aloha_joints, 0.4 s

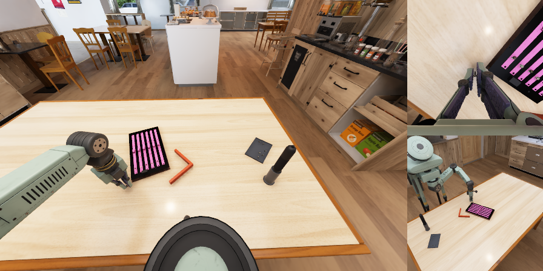R joints -109 105 94 121 79 79 -67, 499 310 35, 0 0 -100, 83 -56 0, 6. Torso joints 595. Base. Head -2 45. Camera 237 -3 567, 71 -2 -71, -4 -100 0
[-1.903, 1.834, 1.645, 2.117, 1.381, 1.374, -1.166, 0.05, 0.595, 0.000, 0.000, 0.000, -0.035, 0.787]

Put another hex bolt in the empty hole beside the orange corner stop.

[-1.898, 1.838, 1.599, 2.108, 1.355, 1.411, -0.948, 0.03, 0.595, 0.000, 0.000, 0.000, -0.035, 0.787]
